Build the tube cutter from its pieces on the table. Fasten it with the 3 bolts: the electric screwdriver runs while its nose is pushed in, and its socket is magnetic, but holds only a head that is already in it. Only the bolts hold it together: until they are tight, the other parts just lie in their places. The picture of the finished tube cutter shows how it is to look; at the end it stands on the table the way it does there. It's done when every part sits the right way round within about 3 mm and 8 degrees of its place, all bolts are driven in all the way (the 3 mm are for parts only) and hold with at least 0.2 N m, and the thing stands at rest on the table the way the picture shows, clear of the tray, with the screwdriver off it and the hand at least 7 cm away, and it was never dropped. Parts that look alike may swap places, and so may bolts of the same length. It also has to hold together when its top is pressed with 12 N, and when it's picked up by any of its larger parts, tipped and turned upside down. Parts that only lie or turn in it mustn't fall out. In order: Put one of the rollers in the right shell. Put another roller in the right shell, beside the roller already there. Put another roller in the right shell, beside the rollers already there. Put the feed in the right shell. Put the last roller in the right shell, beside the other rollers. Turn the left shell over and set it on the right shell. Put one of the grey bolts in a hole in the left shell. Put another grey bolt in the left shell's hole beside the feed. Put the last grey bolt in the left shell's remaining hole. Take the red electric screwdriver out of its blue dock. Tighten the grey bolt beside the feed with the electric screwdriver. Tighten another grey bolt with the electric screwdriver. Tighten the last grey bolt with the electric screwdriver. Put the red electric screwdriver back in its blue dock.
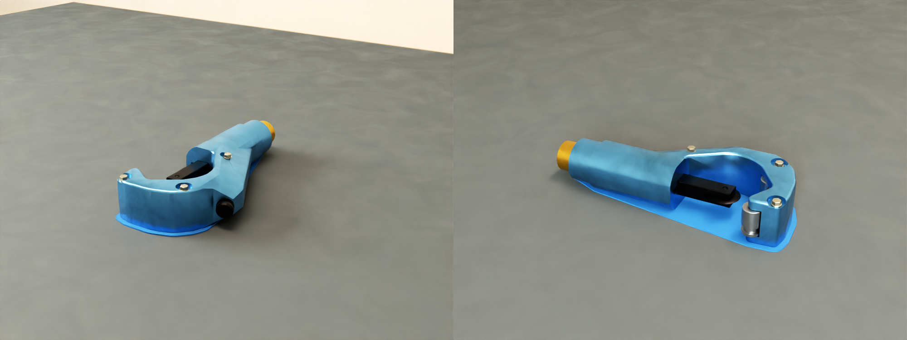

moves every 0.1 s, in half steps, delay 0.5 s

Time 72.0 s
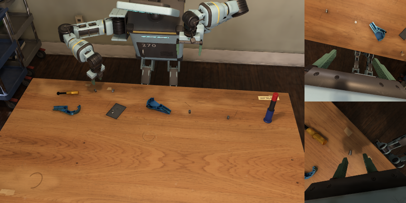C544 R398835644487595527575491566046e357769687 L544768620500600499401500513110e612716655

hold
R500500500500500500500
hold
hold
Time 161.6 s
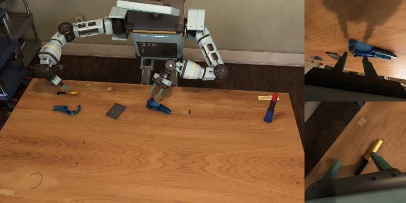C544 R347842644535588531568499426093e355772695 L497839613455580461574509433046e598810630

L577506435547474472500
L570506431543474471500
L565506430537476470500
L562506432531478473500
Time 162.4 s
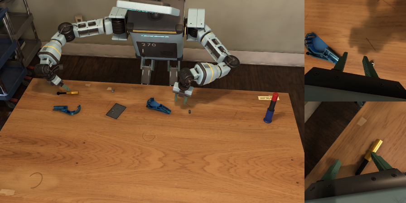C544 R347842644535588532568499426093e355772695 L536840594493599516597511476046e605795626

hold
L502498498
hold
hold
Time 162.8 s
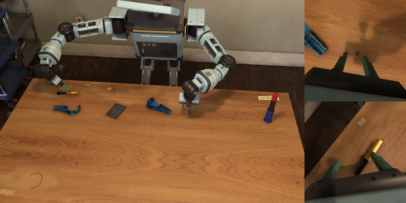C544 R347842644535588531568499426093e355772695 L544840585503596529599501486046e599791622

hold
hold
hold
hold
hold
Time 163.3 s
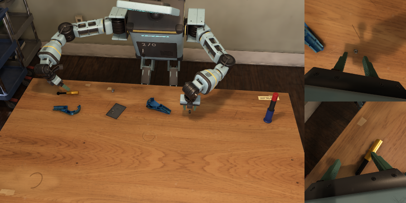C544 R347842644535588531568499426093e355772695 L546840583504595530599499487046e598788621

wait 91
L500500500502498500484
L500502502504494501500
L500502502505488503500
L503504504509478506500
L504504507518468509500
L502504510526458509500
L502504510531452510500
L502506508535450509500
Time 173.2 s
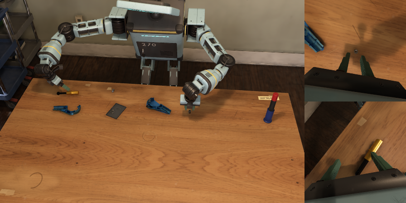C544 R347842644535588531568499426093e355772695 L545841584503595532600500490030e598789621

L502506508536452507500
L499506506534462505500
L501506506527472505500
L500510502515484501500
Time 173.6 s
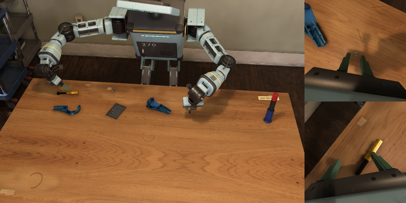C544 R347842644535588531568499426093e355772695 L546841585490590542599505513030e599791622

L500512502506494499500e500500500
hold
L502502500500500500500
hold
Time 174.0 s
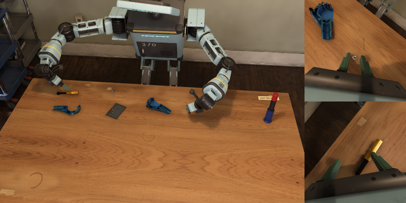C544 R347842644535588531568499426093e355772695 L546843587466574558587502549030e599797624

L500502500
hold
hold
hold
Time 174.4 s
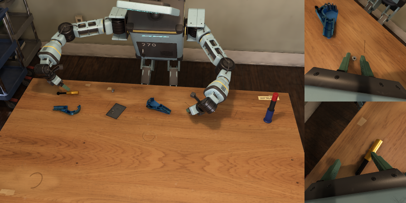C544 R347842644535588532568499426093e355772695 L546844587463571559584499554030e599797624

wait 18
L500504500
L500512500
L498520500
L498522500
L498518500
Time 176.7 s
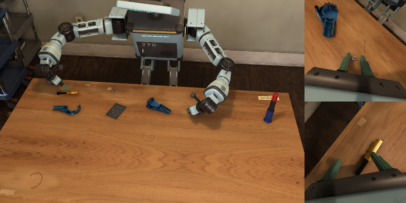C544 R347842644535588531568499426093e355772695 L546845587463571559584499554030e599797624

L498512500
hold
L500502500
L500500500500500500470
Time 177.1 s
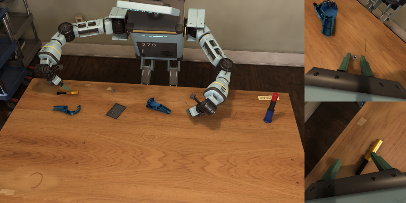C544 R347842644535588532568499426093e355772695 L546848587463571560584499554030e598798624

hold
hold
hold
hold
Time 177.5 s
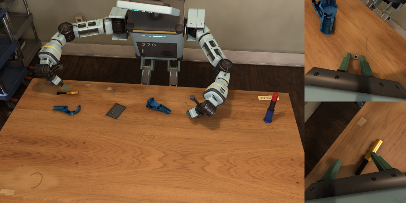C544 R347842644535588531568499426093e355772695 L546850587463571560584499554030e598799624

hold
hold
hold
hold
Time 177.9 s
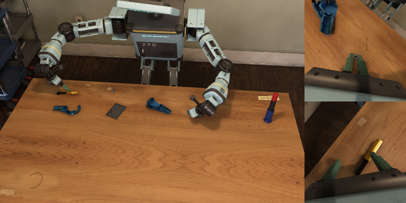C544 R347842644535588531568499426093e355772695 L546850587463571560584499554013e598799624

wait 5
L500494500
L500486500498498498500
L500486498484500491500
L502492498467500480500
L502494500453500469500
L502494500441500463500
L500494500439500461500
L500494498437500460500e524472507
L500498498437500460500
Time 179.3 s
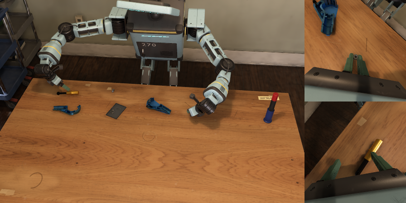C544 R347842644535588532568499426093e355772695 L546848587465575556584499554013e600798625

L500500500439500459500
L500502502436500458500
L500502500436500458500
L500504498446500464500
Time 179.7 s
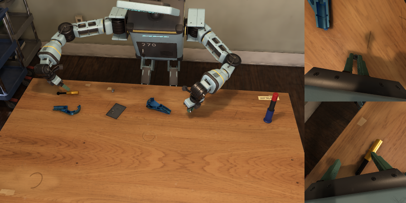C544 R347842644535588531568499426093e355772695 L546847587492599513584500554013e610791629

L500504498455500470500
L500506498469500480500
L500508500483500489500
L502508500
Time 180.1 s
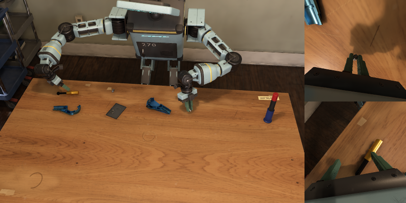C544 R347842644535588532568499426093e355772695 L546846587518594471584500554013e609791628

L502506500
hold
hold
hold
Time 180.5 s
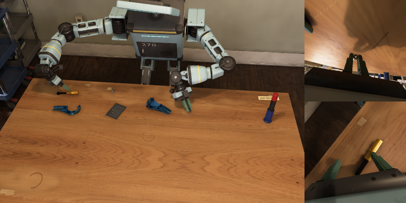C544 R347842644535588532568499426093e355772695 L546847586538572441584500554013e601795624

hold
hold
hold
hold
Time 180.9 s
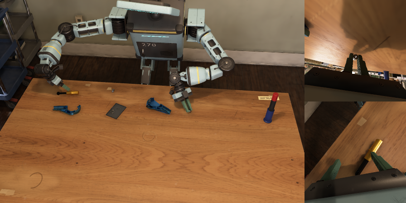C544 R347842644535588531568499426093e355772695 L546848586538571440584500554013e601796624

L500502500
L500506500
L500508500
L500508500
L500508500
L500508500
hold
L500500500
hold
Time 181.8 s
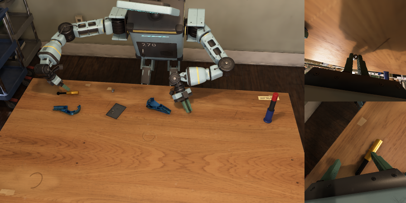C544 R347842644535588532568499426093e355772695 L546849586538570440584500554013e601796625

hold
hold
hold
hold
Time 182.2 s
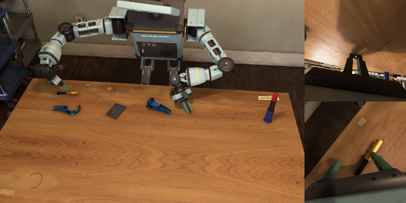C544 R347842644535588532568499426093e355772695 L546850586538571440584500554013e601797625

hold
hold
L500500500500500500517
hold
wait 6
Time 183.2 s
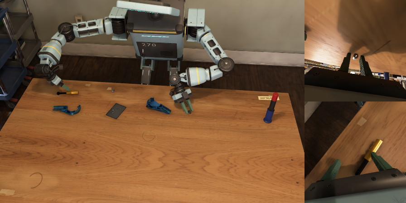C544 R347842644535588531568499426093e355772695 L546850586538571440584500554030e601797625

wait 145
L498496500
L498490500503500504500
L500488500517500511500
L502490502533500520500
L502494502547500529500
L500494500556500535500
L500492500561500541500
L498490500564500542500
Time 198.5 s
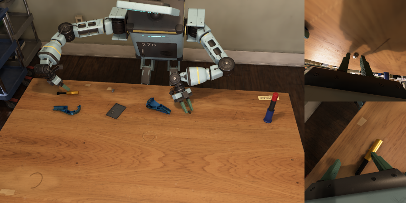C544 R347842644535588532568499426093e355772695 L546849587537573442584500554030e601796625

L498490500564500542500
L498492500566500544500
L500492500566500544500
L502492498564500542500
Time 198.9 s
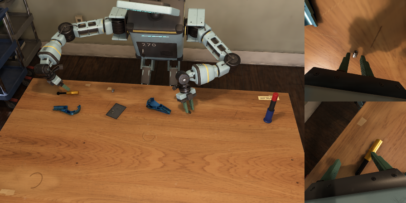C544 R347842644535588531568499426093e355772695 L546848587518595474584499554030e608792627

L502496498557500537500
L500506500547500529500
L500514500530500518500
L500520500512500508500
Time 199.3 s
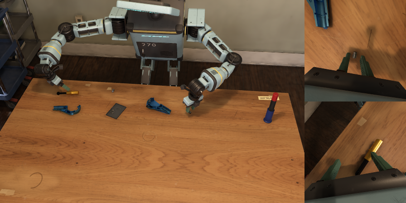C544 R347842644535588531568499426093e355772695 L547846586482594529584500554030e608792628

L500516500
L500508500
hold
hold
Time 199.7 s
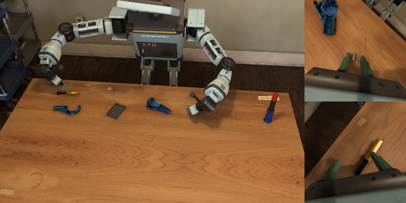C544 R347842644535588532568499426093e355772695 L547846586464573558584500554030e600796624

hold
hold
hold
hold
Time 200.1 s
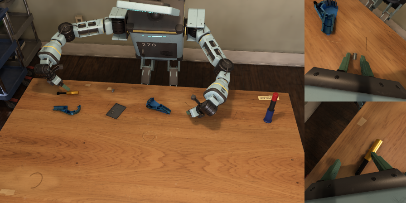C544 R347842644535588531568499426093e355772695 L547849586463571559584500554030e597799624

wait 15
L500502500
L498506500
L498508500
L500506500
L500506500
L500508500
L500508500
L500500500
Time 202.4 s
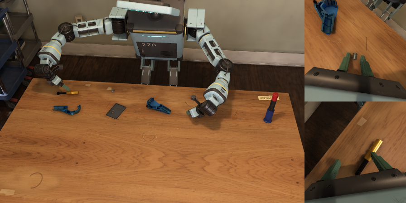C544 R347842644535588531568499426093e355772695 L547849586463571559584500554030e597799624

hold
hold
hold
hold
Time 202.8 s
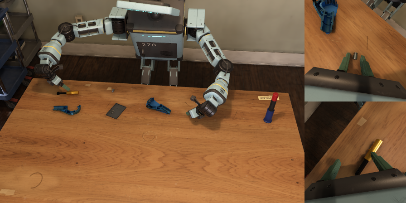C544 R347842644535588531568499426093e355772695 L546850586462571559584500554030e597799624

hold
L500500500500500500469
hold
hold
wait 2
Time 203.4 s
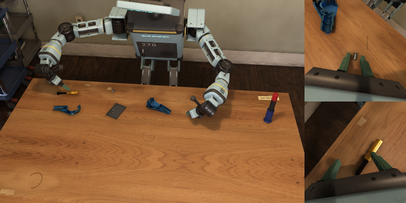C544 R347842644535588532568499426093e355772695 L546850586463571559584500554030e597799624

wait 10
L500492500
L498482502498502502500
L491472518490508510500
L484468540480514520500
L478470560470522531500
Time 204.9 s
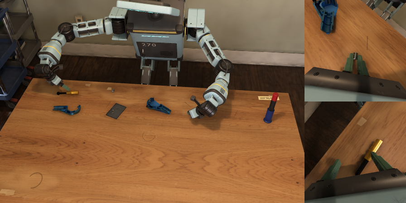C544 R347842644535588531568499426093e355772695 L546850586463571559584500554013e597799624

L471474569461528537500
L468476574455532540500
L468478574451536539500e563496557
L465480570446538537500
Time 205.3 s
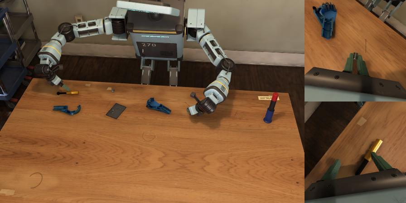C544 R347842644535588532568499426093e355772695 L545846589461573557586507550013e600799625

L459482568444538536500
L451484559443538532500
L440484547440538528500
L431488530440538525500
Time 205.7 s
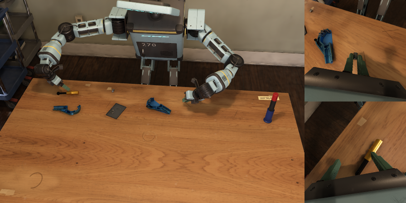C544 R347842644535588531568499426093e355772695 L539841604452577543588542522013e615800636

L423494514439538521500
L418496498436538517500e466524474
L418498486435536513500
L416500478435536509500
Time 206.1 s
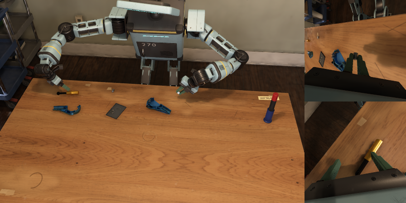C544 R347842644535588531568499426093e355772695 L527836619442578522571562467013e625800647

L411502475434536505500
L418506476442530504500
L429514480451522502500
L452520485469514500500e465506479
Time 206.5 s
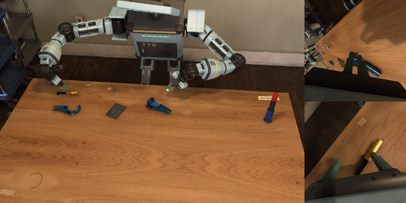C544 R347842644535588532568499426093e355772695 L512835620436576505550547427013e620804644

L480522494487506498500e487492486
L497516496e501490494
L502508498e503488495
L500504500
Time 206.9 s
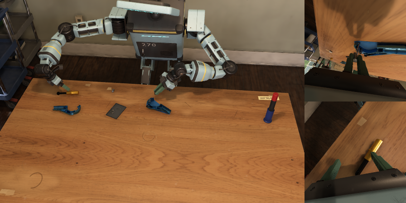C544 R347842644535588532568499426093e355772695 L491837615431571485525505403013e604813635

hold
hold
hold
hold
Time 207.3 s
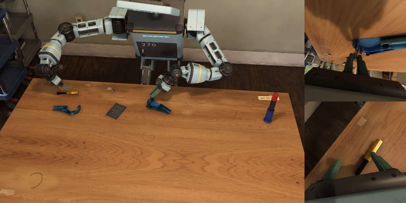C544 R347842644535588531568499426093e355772695 L489840614431571483523499403013e602811633

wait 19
L500504500
hold
L500504502
hold
L500502502
L500502500
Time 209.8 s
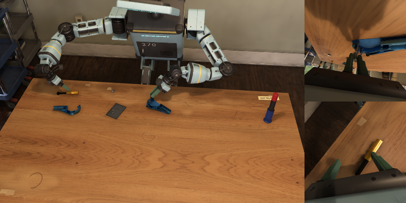C544 R347842644535588531568499426093e355772695 L489840614431571483523499403013e602811633

L500502500
L500502500e501496496
L500504500
L500504498e503488493
L500506500e503484493
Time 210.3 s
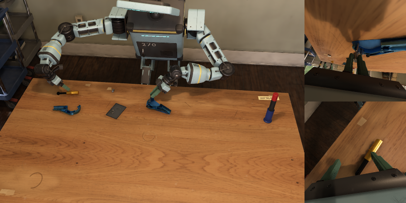C544 R347842644535588531568499426093e355772695 L489841614431571483523499403013e602811633

L500510500
L500510500
L500510500e502498498
L500510500
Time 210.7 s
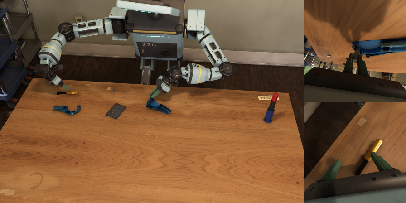C544 R347842644535588532568499426093e355772695 L489842614431571483523499403013e603810632

L500508500e503490495
L500508500
L500508500e503490495
hold
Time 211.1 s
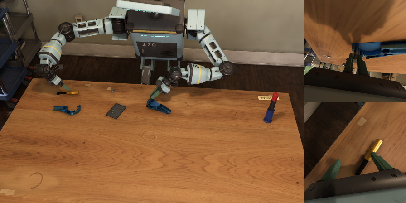C544 R347842644535588531568499426093e355772695 L489843614431571483523499403013e603809632

hold
hold
hold
hold
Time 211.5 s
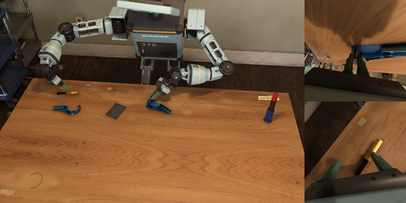C544 R347842644535588531568499426093e355772695 L489846614431571483523499403013e603807631

hold
L500500500500500500515
L500500500500500500505
hold
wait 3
